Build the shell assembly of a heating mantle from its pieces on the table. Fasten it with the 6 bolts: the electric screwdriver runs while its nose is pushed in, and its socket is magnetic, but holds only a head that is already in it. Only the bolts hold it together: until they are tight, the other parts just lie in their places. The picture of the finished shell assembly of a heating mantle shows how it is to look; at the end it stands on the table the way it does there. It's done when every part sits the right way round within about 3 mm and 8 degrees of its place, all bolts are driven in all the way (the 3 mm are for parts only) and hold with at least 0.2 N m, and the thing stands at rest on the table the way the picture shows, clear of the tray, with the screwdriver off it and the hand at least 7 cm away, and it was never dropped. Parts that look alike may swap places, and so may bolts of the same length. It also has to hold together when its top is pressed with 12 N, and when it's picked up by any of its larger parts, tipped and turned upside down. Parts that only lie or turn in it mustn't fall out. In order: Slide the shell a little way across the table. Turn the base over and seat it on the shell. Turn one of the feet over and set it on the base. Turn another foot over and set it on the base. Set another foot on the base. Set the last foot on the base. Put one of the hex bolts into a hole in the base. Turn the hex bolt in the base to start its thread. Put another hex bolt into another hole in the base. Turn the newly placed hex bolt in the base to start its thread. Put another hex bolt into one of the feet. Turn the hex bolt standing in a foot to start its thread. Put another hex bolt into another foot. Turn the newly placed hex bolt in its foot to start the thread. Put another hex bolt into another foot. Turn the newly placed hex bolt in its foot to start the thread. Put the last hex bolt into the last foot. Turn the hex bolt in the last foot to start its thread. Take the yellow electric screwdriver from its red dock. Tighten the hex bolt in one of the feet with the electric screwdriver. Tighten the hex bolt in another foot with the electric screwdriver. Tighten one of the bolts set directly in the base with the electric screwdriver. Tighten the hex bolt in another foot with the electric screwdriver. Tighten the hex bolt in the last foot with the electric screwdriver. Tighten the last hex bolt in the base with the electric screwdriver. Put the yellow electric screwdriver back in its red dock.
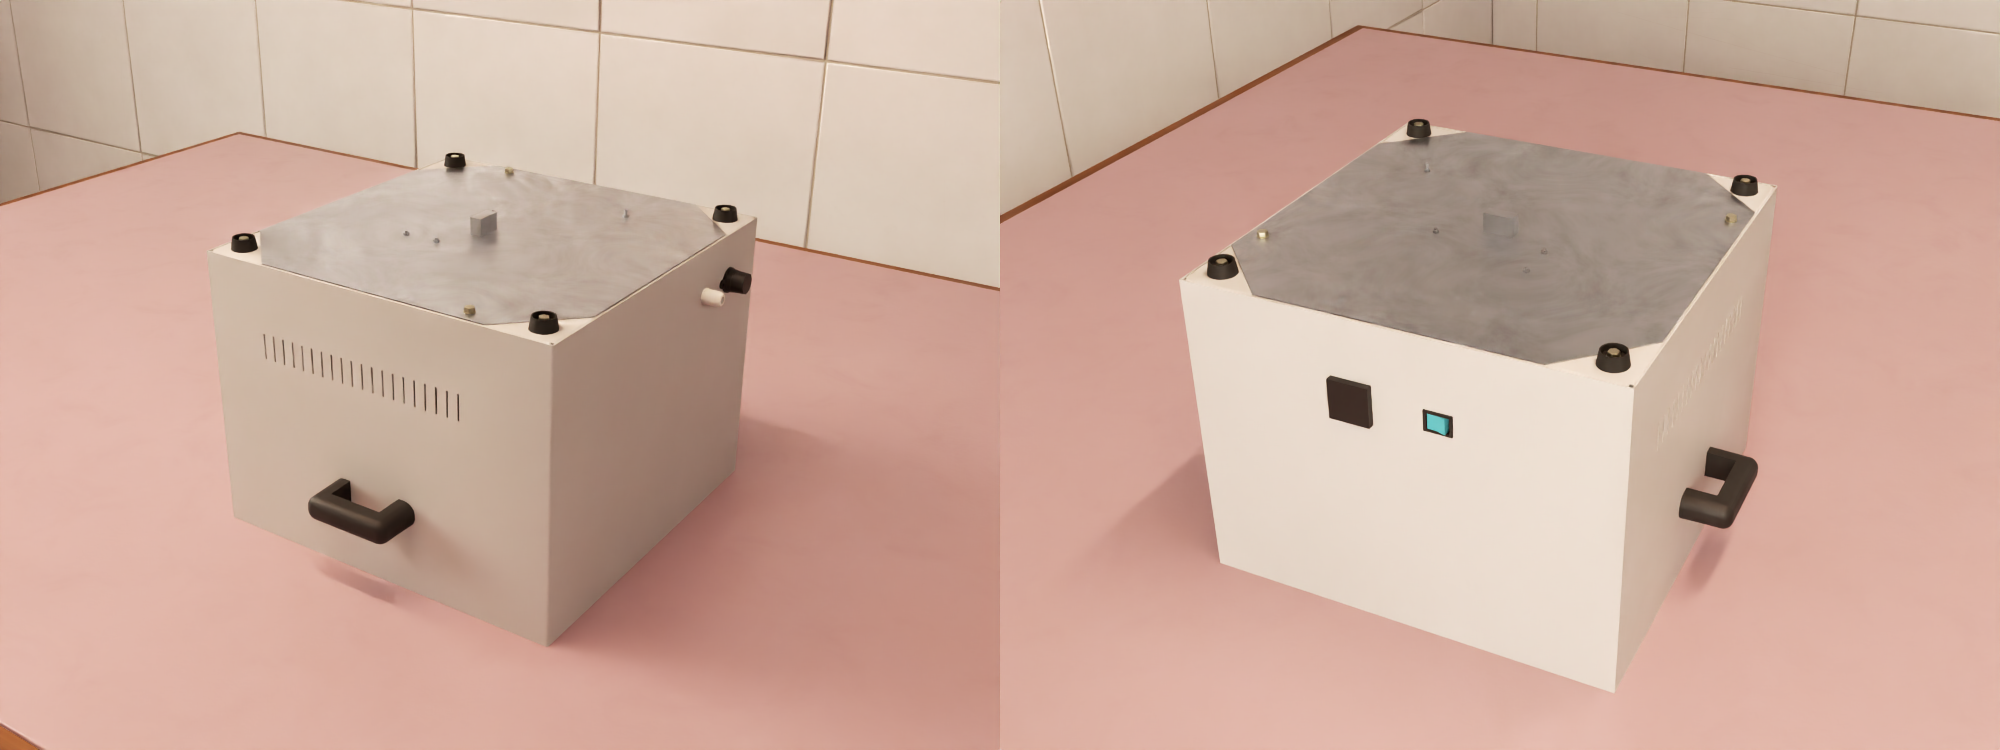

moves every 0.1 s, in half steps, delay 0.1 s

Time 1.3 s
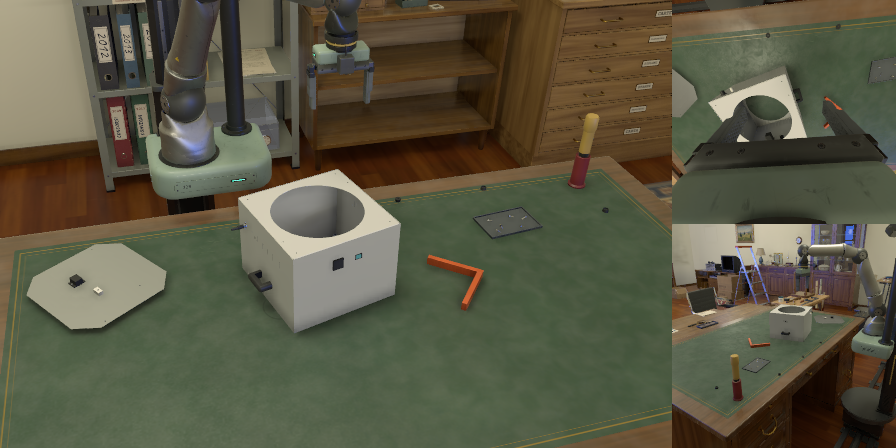C534 R507670619501600502596499529110e431620669

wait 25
R500500500500502500460
R493508495500510500460
R487518490500520500460
R477532485500534500475
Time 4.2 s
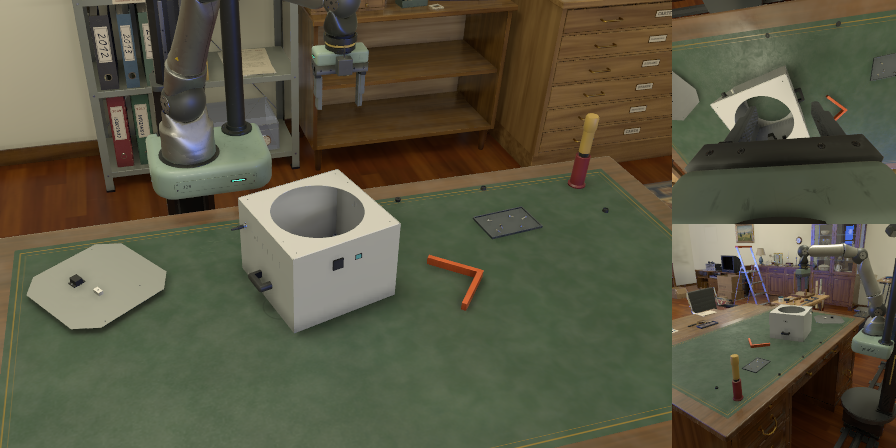C534 R506672618501600502597499524070e431620669

R469544482500548500500
R461552478500558500500
R460556476500560500500
R458556475500562500500
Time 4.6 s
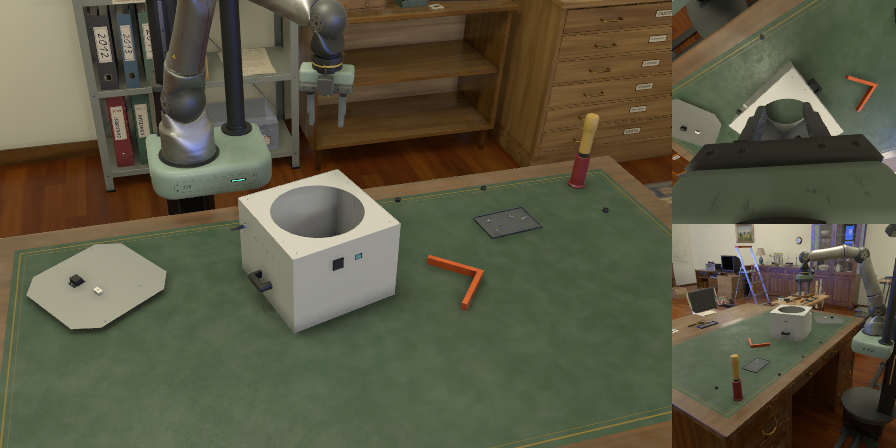C534 R497684613501600501598499480053e428618671

R458554475500562500500
R458554475500562500500
R461556475500562500500
R461554478500558500500
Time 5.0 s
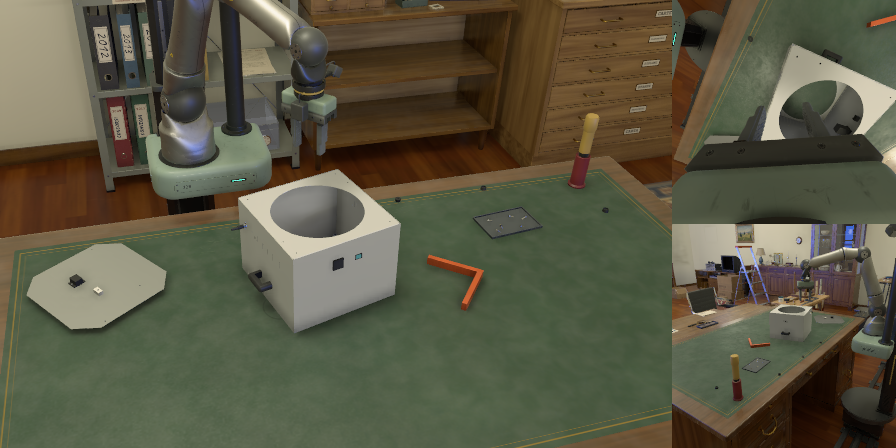C534 R489694608502600501581499441053e426618671

R463550481500552500500
R473536486500540500500
R481522490498528501500
R489510496498514501500
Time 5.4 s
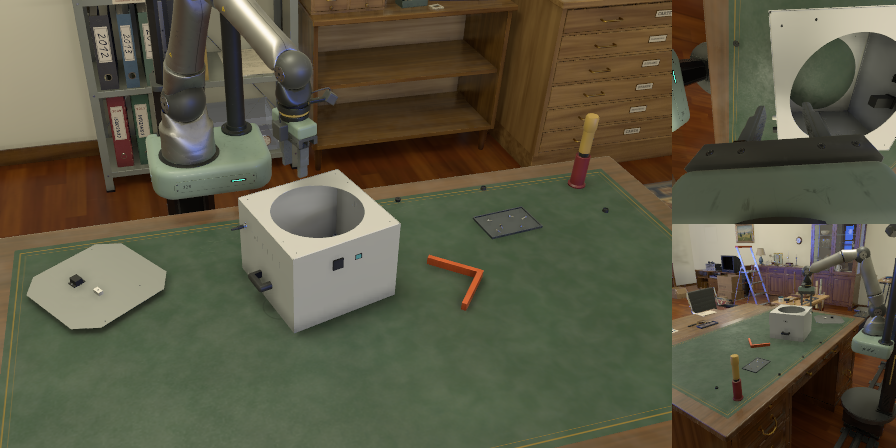C534 R482704604502600501555500417053e426618670

hold
R500500500
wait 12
R500502500
R500514500
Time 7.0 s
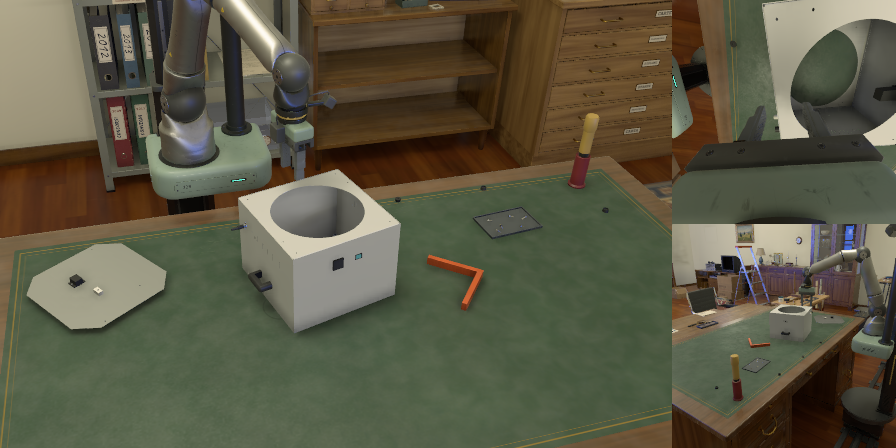C534 R481705604501600500552499415053e426618670

R498528501
R498540501
R497548503
R498544501
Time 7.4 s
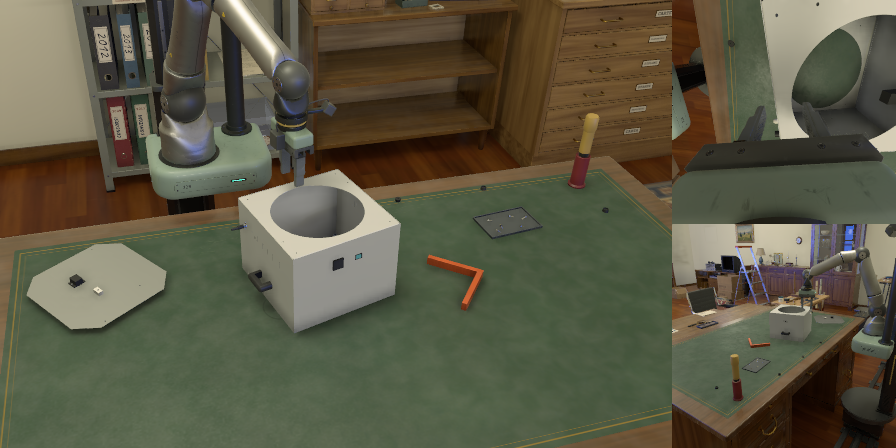C534 R481710604501600500552499415053e427619668

R500532500
R500516500
R498506501500500500460
R500500500499500498460
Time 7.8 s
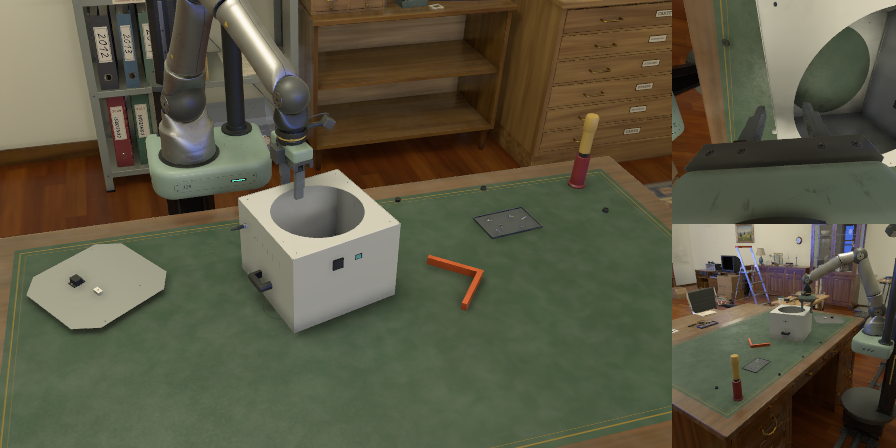C534 R481717604501600500552500415053e428620666

R502500499499500498460
R500500500500500500490
R500500500500500500490
R500500500500500500490
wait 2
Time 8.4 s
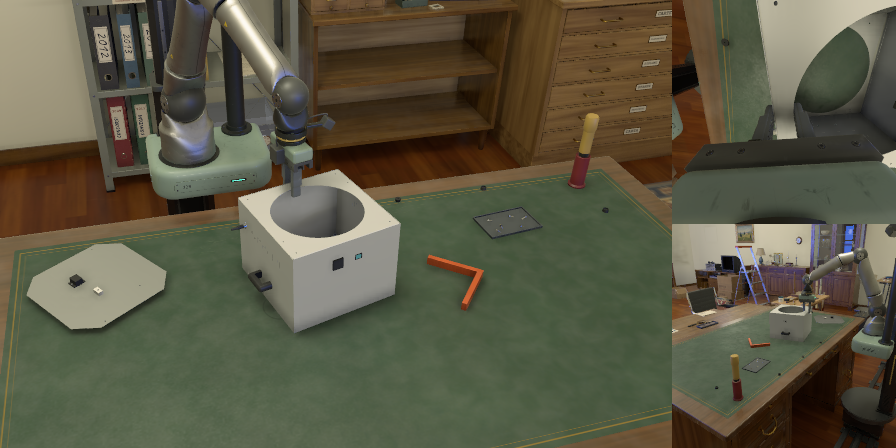C534 R481718604501600500552499415027e428620666

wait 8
R500498500
R498494501
R494494508
R488494517
R482494531
R477492538
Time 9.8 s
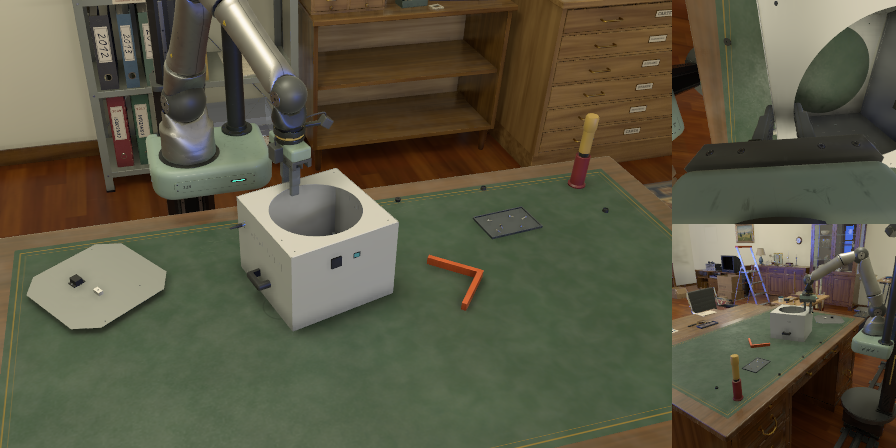C534 R480718606502600500552499415027e427619668

R475494542
R477494538
R482494531
R488496523
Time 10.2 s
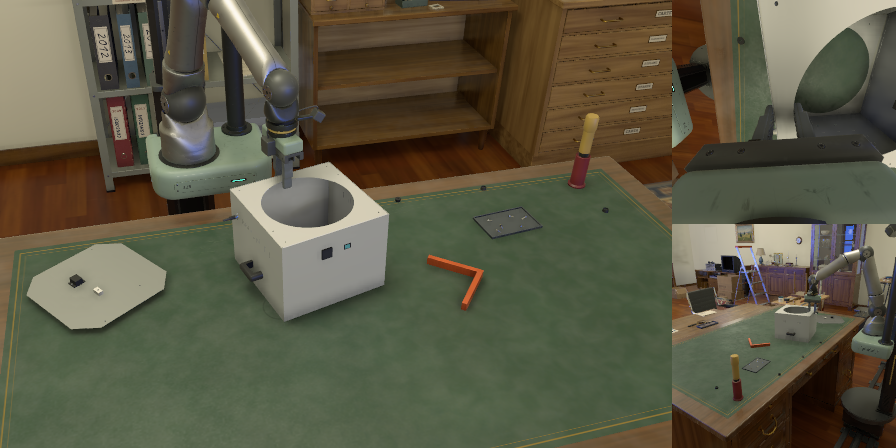C534 R475717613502600500552499415027e423616674

R494498515
R498500510
R498502507
R498504507
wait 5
R498504507500498500519
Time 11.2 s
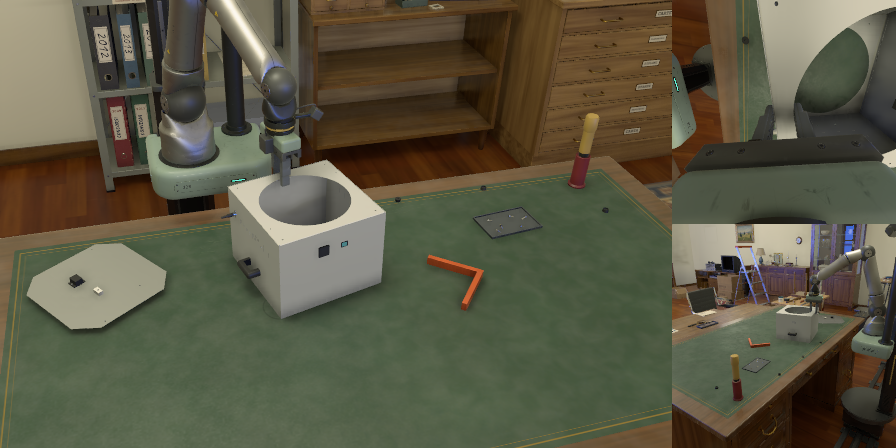C534 R474717615501600500552499414027e422616675

hold
hold
hold
hold
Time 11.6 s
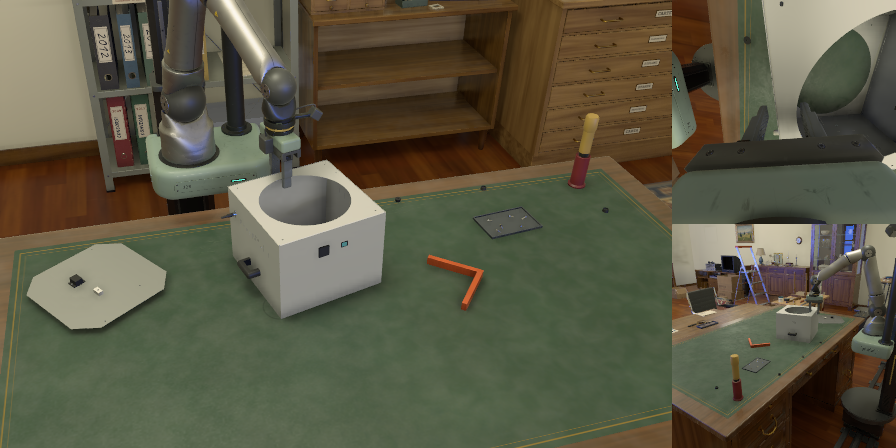C534 R474718616501600500552499415046e422616676

R500490500
R500478500
R500462500
R500450500
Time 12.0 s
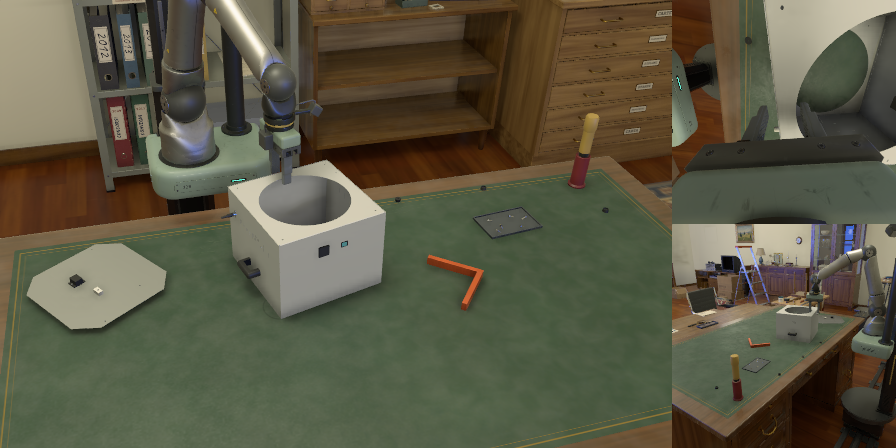C534 R474715616501600500552499415046e421615677

R500452500
R498464501
R500478500
hold
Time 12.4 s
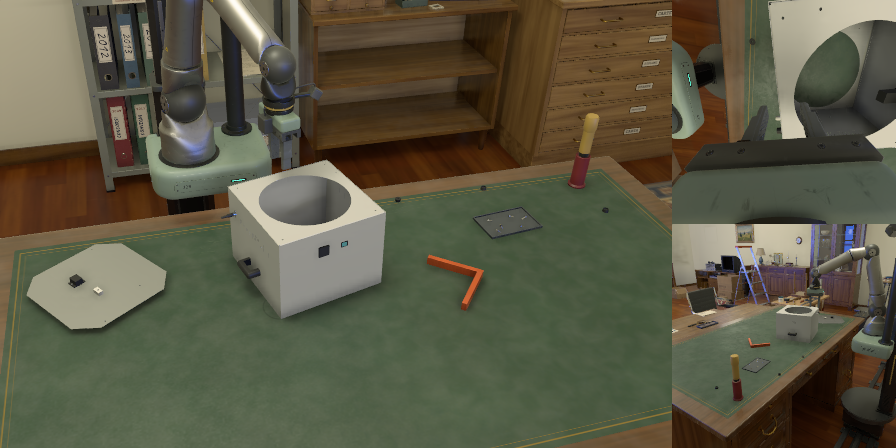C534 R474705616502600500552499415046e419614680

hold
hold
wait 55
R492498496500500500540
R478494489500500500540
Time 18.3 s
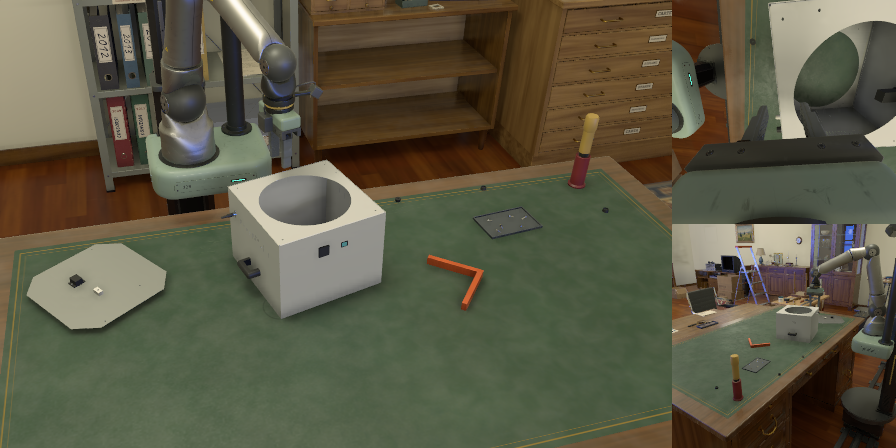C534 R474705616501600500553499415046e418614680

R458492478500500500540
R439488465500500500526
R424486459
R416486458
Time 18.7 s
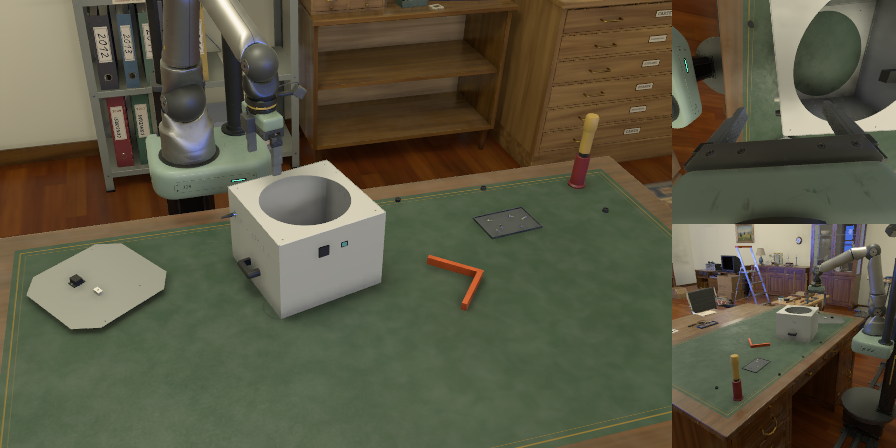C534 R463703610502600500553499415110e416614681

R410488458
R407490457
R407490457
R408488462
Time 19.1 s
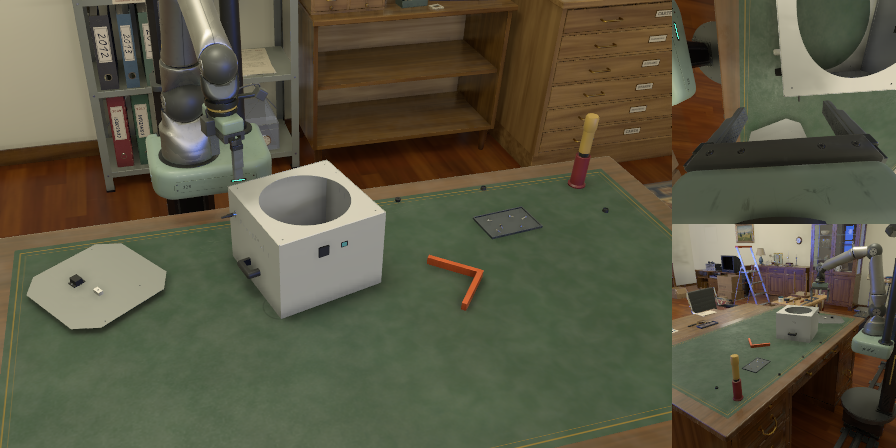C534 R440700599502600500553499415110e411613681

R408488465
R407488466
R407490463
R407490463
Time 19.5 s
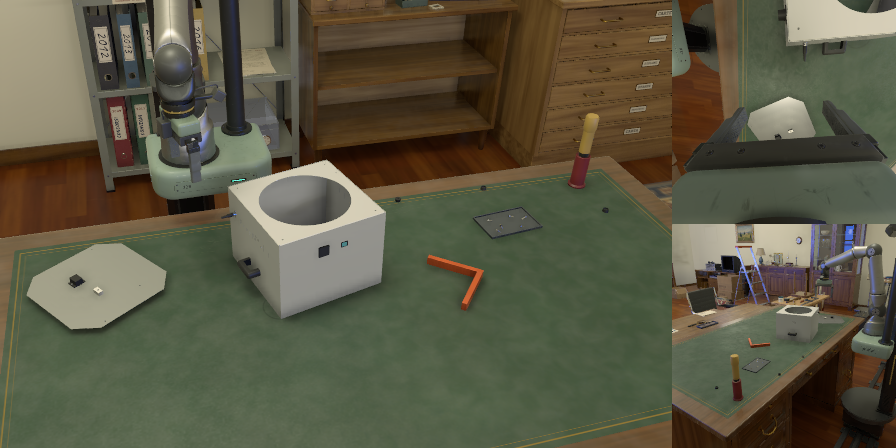C534 R420697591502600500553498415110e409614678

R409490466
R415488469
R430490475
R450494484
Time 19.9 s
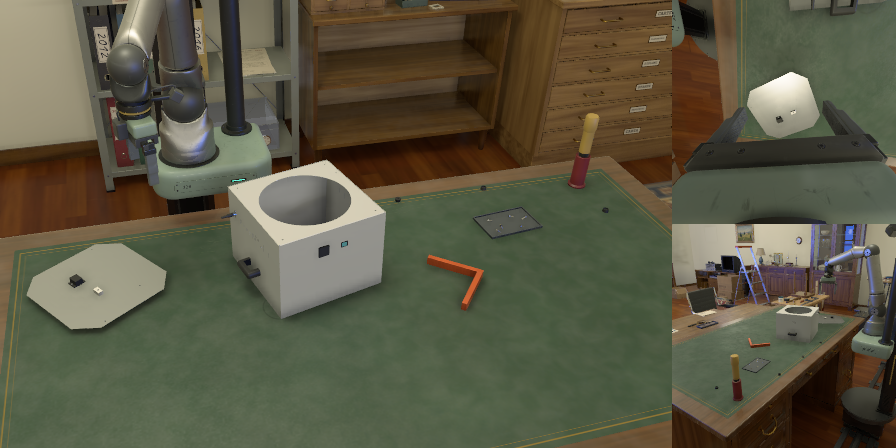C534 R403695585502600500553498415110e407615674

R471496490
hold
R499502498
hold
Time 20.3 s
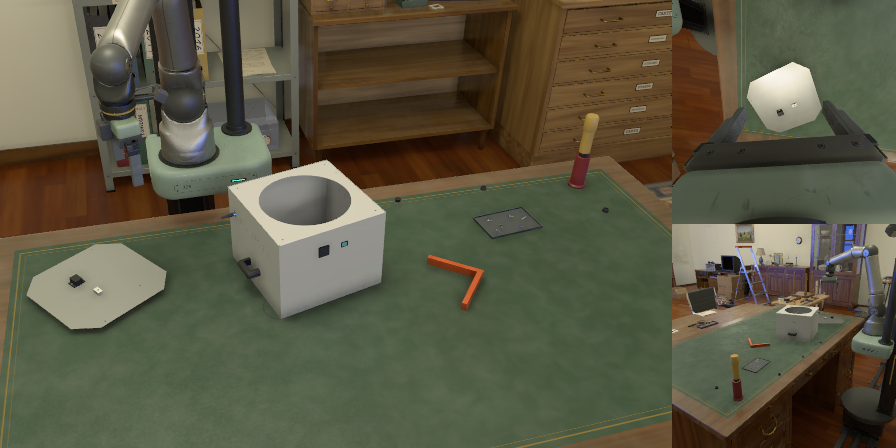C534 R398694583502600499553499415110e406615672

hold
hold
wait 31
R496504501497500497500
R484514503491498495500
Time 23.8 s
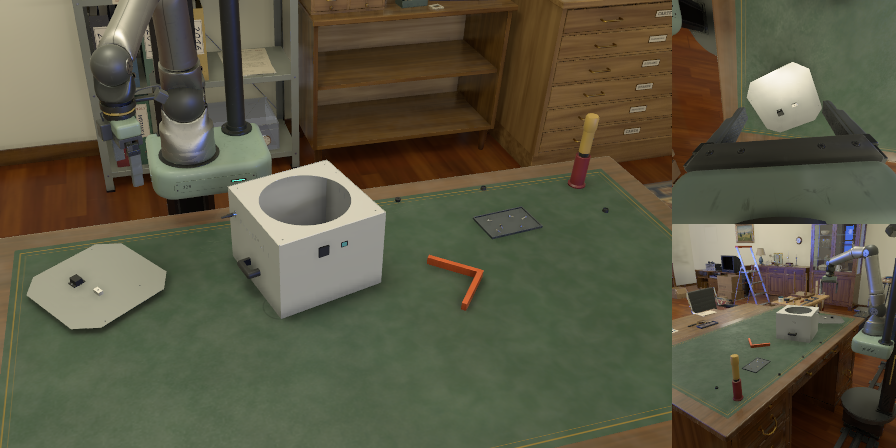C534 R397695583503600499553497415110e406615672

R470530504480494488500
R455546506469490479500
R444556508464488473500
R437560508462486469500
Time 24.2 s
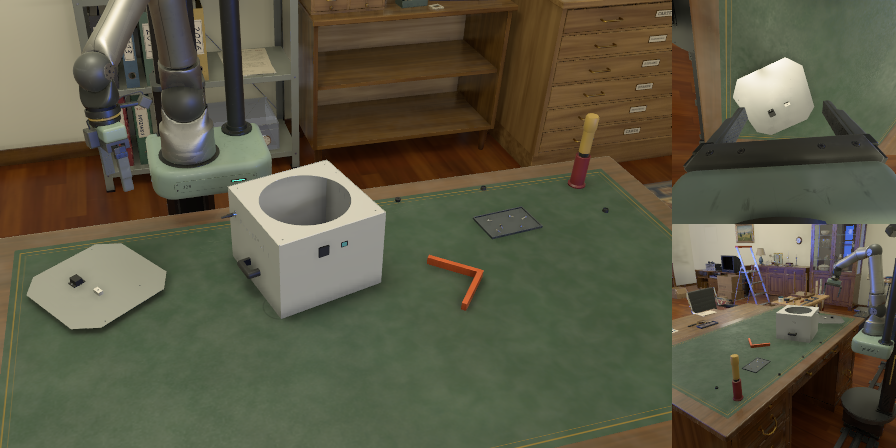C534 R390702585515597482556477420110e404614677

R434564508459486469500
R430564509460488468500
R432562509462488467500
R433562507462486467500
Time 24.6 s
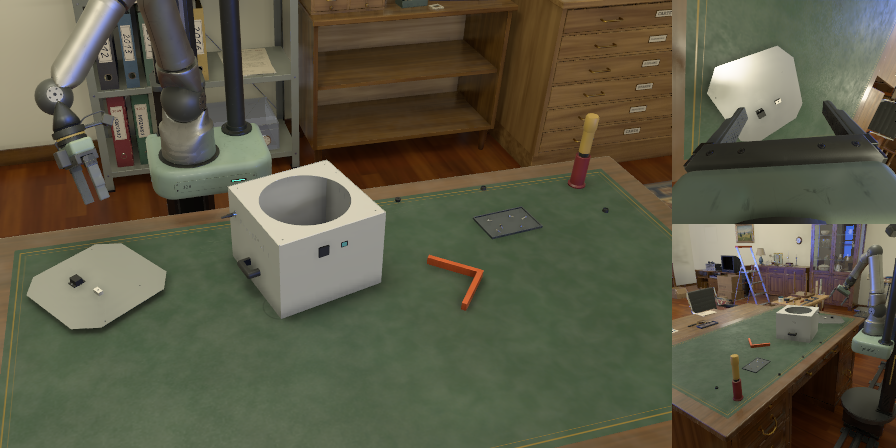C534 R375716587540581457552442438110e397615674

R434562505462486467500
R436562504462488467500
R437560506463488465500
R441556507466488466500
